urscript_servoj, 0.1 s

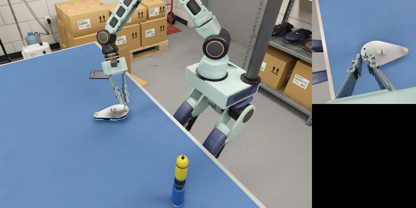R joints 53 37 22 108 17 54 -132, 428 -133 70, 5 51 -86, 100 -7 1, 14. Torso joints 280. Camera 769 656 752, -42 -64 -64, -84 54 1
servoj([0.9176, 0.6474, 0.3761, 1.8799, 0.3053, 0.9364, -2.2993])
rq_move(230)
set_torso([0.280])

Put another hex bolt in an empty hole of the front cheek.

servoj([0.9144, 0.6520, 0.3756, 1.8785, 0.3043, 0.9327, -2.2969])
rq_move(240)
